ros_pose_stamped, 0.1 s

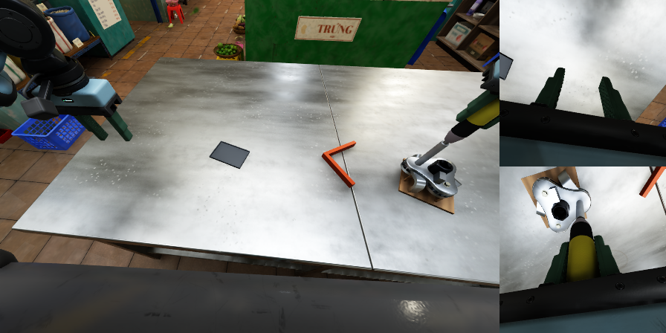R 530 -464 215, 16 -9 -98, 50 86 0, 32. L 489 333 171, 1 0 -100, -1 100 0, 49. Base. Camera 211 4 458, 58 3 -82, 5 -100 0
right_pose: {position: {x: 0.5297, y: -0.4639, z: 0.2153}, orientation: {x: 0.259, y: 0.961, z: -0.025, w: 0.088}}
right_gripper: {position: 0.0324}
left_pose: {position: {x: 0.4888, y: 0.3332, z: 0.1709}, orientation: {x: -0.004, y: 1.000, z: 0.000, w: 0.005}}
left_gripper: {position: 0.0494}
base: {forward: 0.0000, left: 0.0000, turn_left: 0.000}

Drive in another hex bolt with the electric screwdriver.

right_pose: {position: {x: 0.5288, y: -0.4639, z: 0.2093}, orientation: {x: 0.262, y: 0.961, z: -0.022, w: 0.083}}
right_gripper: {position: 0.0009}
left_pose: {position: {x: 0.4892, y: 0.3329, z: 0.1708}, orientation: {x: -0.004, y: 1.000, z: 0.000, w: 0.005}}
base: {forward: -0.0001, left: -0.0001, turn_left: 0.000}
